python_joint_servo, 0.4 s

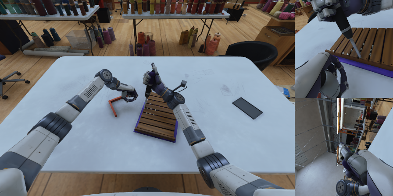R joints 23 4 -20 76 127 -37 5, 621 28 254, -6 87 49, 99 11 -7, 0, tips 67 96 78, 21 37 78, 5 37 76, -12 35 72, -29 45 71. L joints 50 22 -46 59 84 -73 -38, 606 96 55, -31 -17 -94, -49 87 0, 0, tips 18 -41 106, 20 -52 107, 7 -45 62, -10 -43 56, -22 -42 51. Torso joints 701. Base. Head 0 49. Camera 129 0 648, 65 0 -76, 0 -100 0
right.servo_j([0.410, 0.075, -0.355, 1.320, 2.220, -0.653, 0.094])
right.gripper.move(0.000)
right.move_thumb(0.067, 0.096, 0.078)
right.move_index(0.021, 0.037, 0.078)
right.move_middle(0.005, 0.037, 0.076)
right.move_ring(-0.012, 0.035, 0.072)
right.move_little(-0.029, 0.045, 0.071)
left.servo_j([0.871, 0.377, -0.799, 1.029, 1.464, -1.270, -0.656])
left.gripper.move(0.000)
left.move_thumb(0.018, -0.041, 0.106)
left.move_index(0.020, -0.052, 0.107)
left.move_middle(0.007, -0.045, 0.062)
left.move_ring(-0.010, -0.043, 0.056)
left.move_little(-0.022, -0.042, 0.051)
torso.move(0.701)
base.move(0.000, 0.000, 0.000)
head.move(0.001, 0.862)

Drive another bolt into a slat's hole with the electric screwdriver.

right.servo_j([0.415, 0.104, -0.372, 1.371, 2.186, -0.693, -0.028])
right.move_thumb(0.064, 0.096, 0.080)
right.move_index(0.021, 0.037, 0.074)
right.move_middle(0.005, 0.038, 0.069)
right.move_ring(-0.011, 0.037, 0.066)
right.move_little(-0.029, 0.044, 0.069)
left.servo_j([0.870, 0.377, -0.799, 1.030, 1.464, -1.269, -0.656])
left.move_thumb(0.019, -0.046, 0.103)
left.move_index(0.020, -0.048, 0.105)
left.move_little(-0.021, -0.041, 0.051)
head.move(0.004, 0.862)
